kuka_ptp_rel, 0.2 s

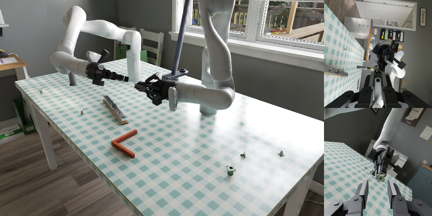R joints 9 69 -38 65 -57 67 148, 492 213 1013, -42 90 -9, 80 41 43, 33. L joints -36 51 12 120 -73 100 77, 460 314 996, 42 -91 -3, 11 2 99, 9. Camera 981 1032 1339, -59 -68 -44, -76 65 -1

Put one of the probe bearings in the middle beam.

L: PTP_REL {A1 -0.63, A2 1.79, A3 -3.33, A4 1.78, A5 -1.03, A6 0.39, A7 -0.60}
L: GRIP(0.0)
